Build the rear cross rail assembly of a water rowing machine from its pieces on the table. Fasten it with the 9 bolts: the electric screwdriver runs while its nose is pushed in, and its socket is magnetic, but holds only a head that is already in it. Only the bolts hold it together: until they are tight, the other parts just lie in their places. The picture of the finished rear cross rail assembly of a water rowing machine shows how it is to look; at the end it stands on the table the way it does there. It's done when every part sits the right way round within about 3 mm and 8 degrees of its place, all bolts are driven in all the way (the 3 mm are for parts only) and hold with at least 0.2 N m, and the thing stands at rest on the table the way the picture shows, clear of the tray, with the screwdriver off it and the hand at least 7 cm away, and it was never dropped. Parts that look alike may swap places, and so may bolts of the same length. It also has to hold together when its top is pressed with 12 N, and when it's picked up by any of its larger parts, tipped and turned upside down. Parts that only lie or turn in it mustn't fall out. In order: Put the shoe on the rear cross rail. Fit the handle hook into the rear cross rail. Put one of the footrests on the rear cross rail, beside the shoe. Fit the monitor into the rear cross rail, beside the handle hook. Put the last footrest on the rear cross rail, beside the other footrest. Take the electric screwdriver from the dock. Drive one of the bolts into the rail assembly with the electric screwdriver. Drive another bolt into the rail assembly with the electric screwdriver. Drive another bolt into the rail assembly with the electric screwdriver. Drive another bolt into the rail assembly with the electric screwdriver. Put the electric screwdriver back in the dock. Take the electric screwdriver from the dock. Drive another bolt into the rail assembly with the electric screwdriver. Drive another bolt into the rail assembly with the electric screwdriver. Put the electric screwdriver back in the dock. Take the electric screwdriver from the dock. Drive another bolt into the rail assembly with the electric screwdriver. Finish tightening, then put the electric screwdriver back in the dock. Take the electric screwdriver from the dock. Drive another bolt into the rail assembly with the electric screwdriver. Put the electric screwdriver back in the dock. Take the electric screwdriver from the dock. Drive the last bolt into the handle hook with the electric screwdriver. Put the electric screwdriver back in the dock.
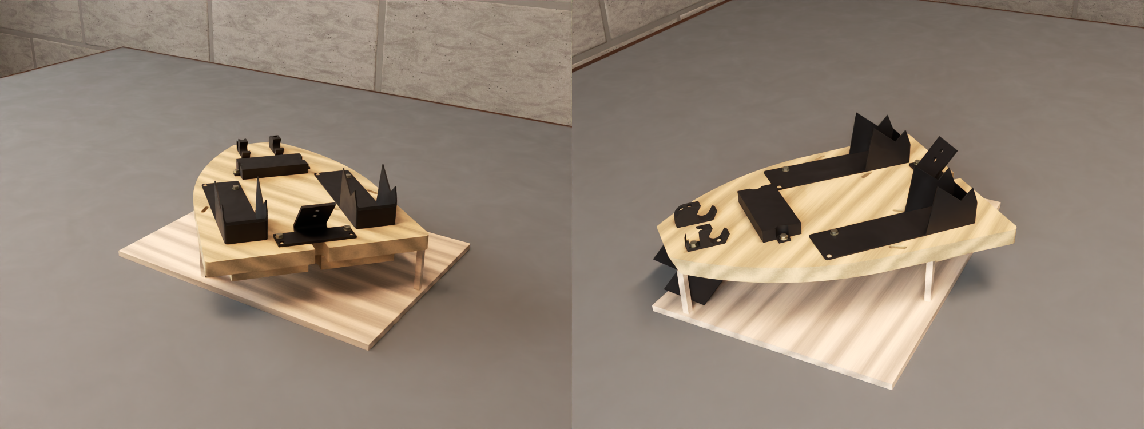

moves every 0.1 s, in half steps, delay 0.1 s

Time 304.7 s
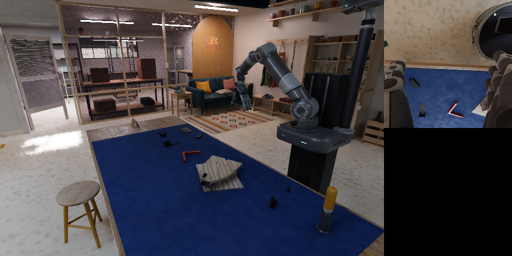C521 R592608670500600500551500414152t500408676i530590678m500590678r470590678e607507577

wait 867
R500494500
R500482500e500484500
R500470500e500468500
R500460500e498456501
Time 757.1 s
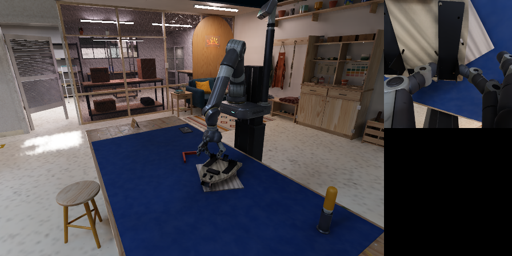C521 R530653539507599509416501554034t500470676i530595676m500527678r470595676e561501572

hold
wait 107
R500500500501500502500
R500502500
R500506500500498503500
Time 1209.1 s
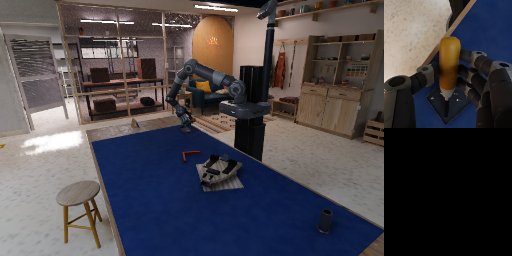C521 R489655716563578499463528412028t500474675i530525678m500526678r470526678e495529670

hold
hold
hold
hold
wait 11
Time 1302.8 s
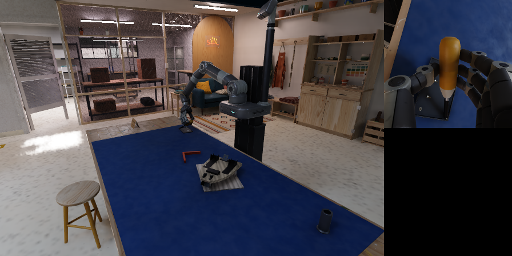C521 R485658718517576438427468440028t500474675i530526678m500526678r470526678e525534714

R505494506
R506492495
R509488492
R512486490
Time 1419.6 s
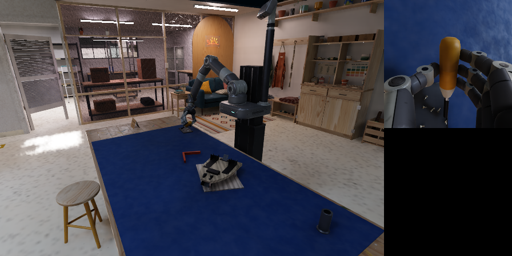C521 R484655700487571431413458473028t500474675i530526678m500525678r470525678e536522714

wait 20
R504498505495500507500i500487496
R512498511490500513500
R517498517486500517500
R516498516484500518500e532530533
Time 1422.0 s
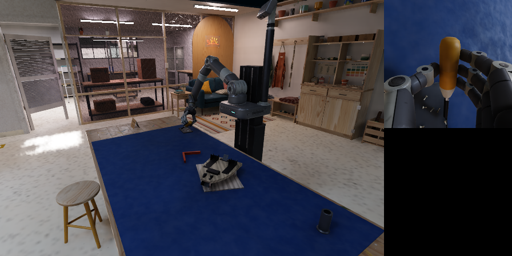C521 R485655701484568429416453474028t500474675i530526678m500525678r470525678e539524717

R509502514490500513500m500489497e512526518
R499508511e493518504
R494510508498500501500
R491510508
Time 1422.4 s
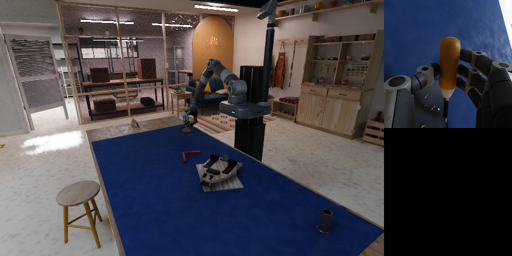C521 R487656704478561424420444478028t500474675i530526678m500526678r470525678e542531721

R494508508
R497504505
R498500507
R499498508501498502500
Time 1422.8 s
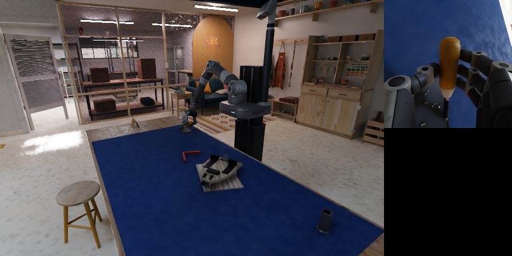C521 R485657706478560423420443478028t500474675i530526678m500526678r470525678e541533722

R499498511m500489496
R496498511500498500500
R496500514
R494500515
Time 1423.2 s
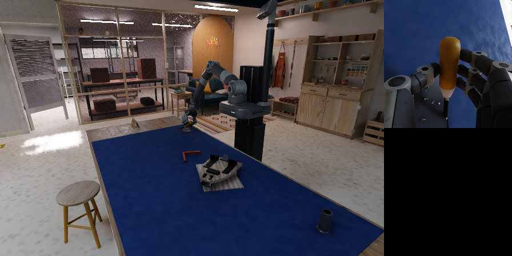C521 R485657708479560423421443477028t500474675i530526678m500526678r470525678e541534723

R493498516
R494498515
R493498514
R496498511
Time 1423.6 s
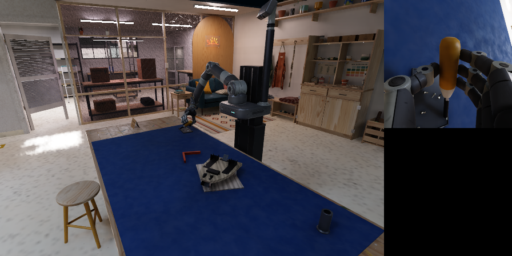C521 R483657712479560423421443477028t500474675i530526678m500526678r470525678e540536723

R498498510
R499498506
R503498510500494500500
R511498520500480500500
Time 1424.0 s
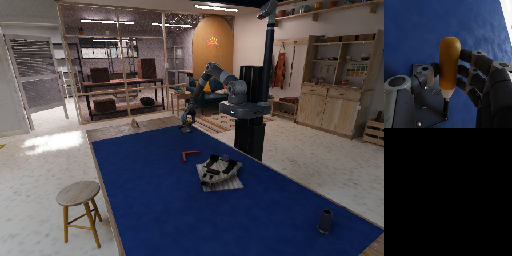C521 R483657714479560423421443477028t500474675i530526678m500526678r470525678e540537723

R517498527500472500500
R517500530500468500500
R513500523500474500500
R506496508
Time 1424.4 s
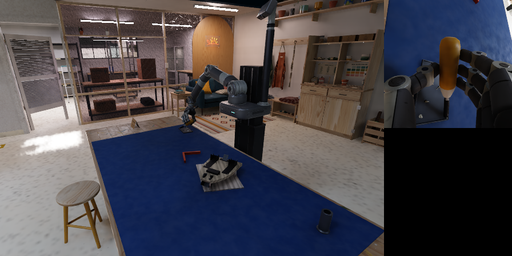C521 R487657719496560420428443461028t500474675i530526678m500526678r470525678e536544724

R504492499
R508490494
R509488492
R514488491
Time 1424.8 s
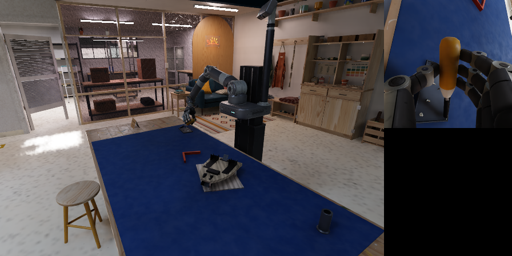C521 R488656719498560420429443459028t500474675i530526678m500526678r470525678e536543724

R511490494m500489497
hold
R500498500
hold
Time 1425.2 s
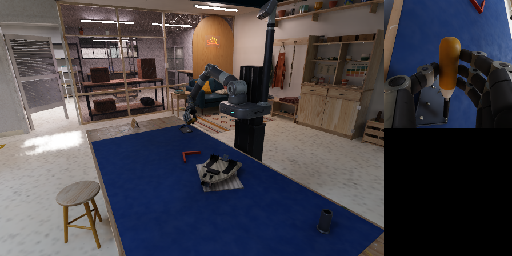C521 R490654718498560420429443459028t500474675i530526678m500526678r470525678e538540723

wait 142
Ri500486495
hold
hold
Ri500487496
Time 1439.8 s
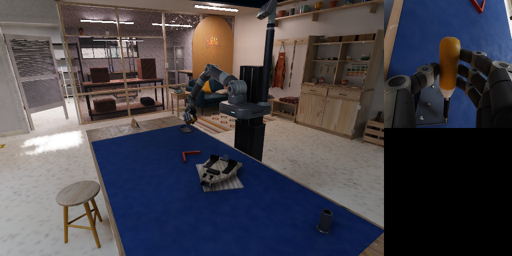C521 R490655718498560420429443459028t500474675i530526678m500526678r470525678e537540723

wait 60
Rm500490497
hold
hold
hold
hold
hold
hold
hold
hold
hold
hold
hold
hold
hold
hold
hold
hold
hold
hold
hold
hold
hold
hold
hold
hold
hold
hold
hold
hold
hold
hold
hold
hold
hold
hold
hold
R496498493498510504500
R492498484494524508500
R489498478489532509500
R487500475489536512500e529488510
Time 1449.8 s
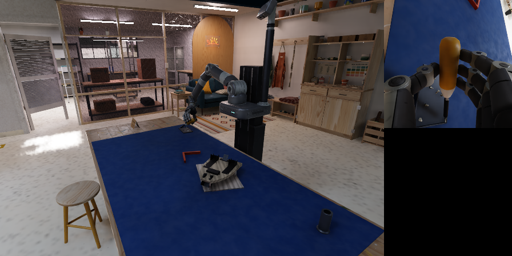C521 R488655715487557419426440469028t500474675i530526678m500526678r470525678e542539725

R487500475489536512500e518484503
R487500475489536512500e517486502
R487502485494528508500e506494501
R490506500
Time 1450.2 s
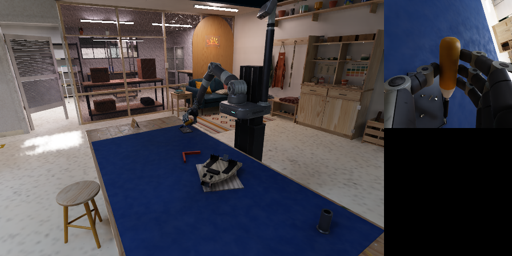C521 R484655710461548422427432494028t500474675i530526678m500526678r470525678e545536725

R491510508498502501500e487512500
R494510508
R495506507
R497504505
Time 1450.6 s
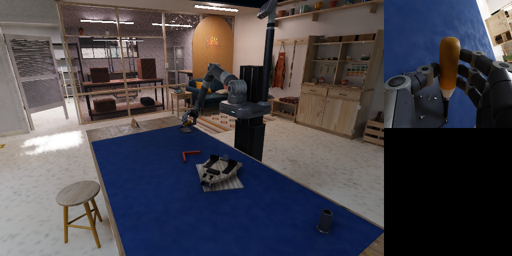C521 R482657711459547422427431497028t500474675i530526678m500526678r470525678e543539726

R505502512500492500500
R515498524500476500500t500523490
R515498524502476499500
R505500512500488500500
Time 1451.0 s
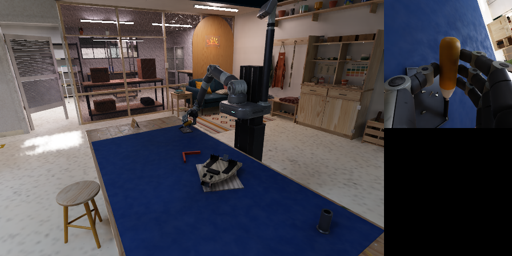C521 R484658715468547418428432489028t500474675i530526678m500526678r470525678e541544726

R498498501506492495500
R497496500517486486500
R493494498522482482500
R492494499522480479500
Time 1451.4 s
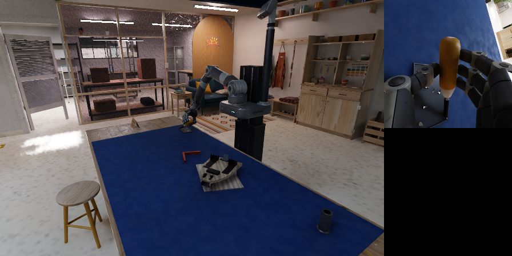C521 R484658716479556420425438477028t500474675i530526678m500526678r470525678e535540722

R494494499523480478500
R493494498523480478500e457474460
R495494497522480479500
R495492497523480481500
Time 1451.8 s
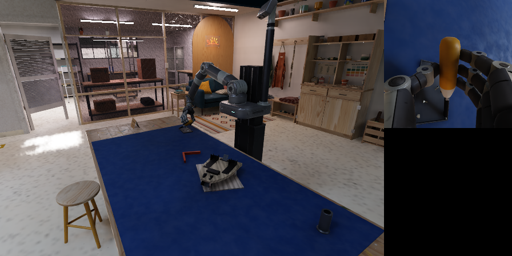C521 R484657716501570429421456456028t500474675i530526678m500526678r470526678e525534713

R496492498517484486500
R497492500508492494500
R501494502
R502494499
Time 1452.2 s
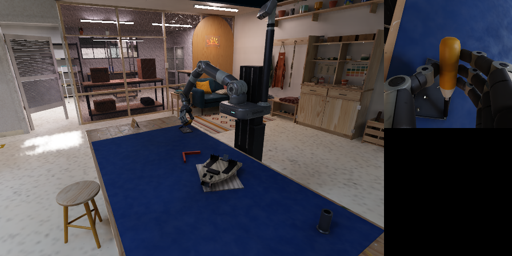C521 R483656716513576437423468445028t500474675i530526678m500526678r470526678e521531709

R505494493
R509492492
R514492491
R515492487
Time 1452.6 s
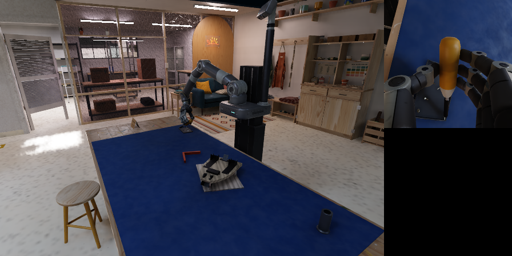C521 R485655714513576437423468445028t500474675i530526678m500526678r470526678e522529708

R511492488
hold
hold
hold
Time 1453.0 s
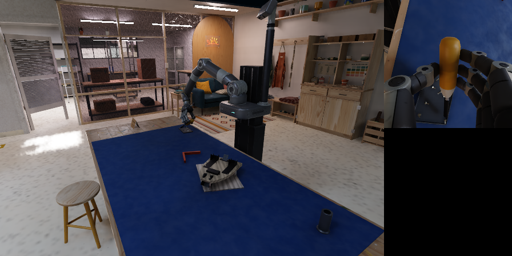C521 R487654713513576437423468445028t500474675i530526678m500526678r470526678e522527707

hold
hold
hold
hold
hold
hold
hold
hold
hold
hold
hold
hold
hold
hold
hold
hold
hold
hold
hold
hold
hold
hold
hold
hold
hold
hold
hold
hold
hold
hold
hold
hold
hold
hold
hold
hold
hold
hold
hold
hold
hold
hold
hold
hold
hold
hold
hold
hold
hold
hold
hold
hold
hold
hold
hold
hold
hold
hold
hold
hold
hold
hold
Rr500486495
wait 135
Rt500522491
hold
hold
hold
hold
hold
hold
hold
hold
hold
hold
hold
hold
hold
hold
hold
hold
hold
hold
hold
hold
hold
R497498497505500496500
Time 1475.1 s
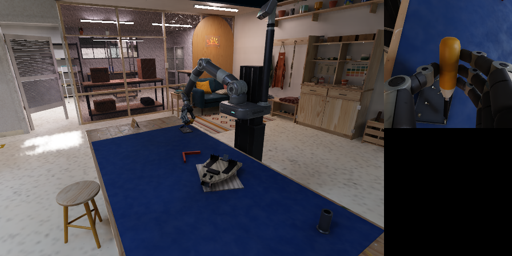C521 R486654713513576437423468445028t500474675i530526678m500526678r470526678e522527707

R490498490513500487500
R482498484519500482500
R479498481522500479500
R484500487519498482500
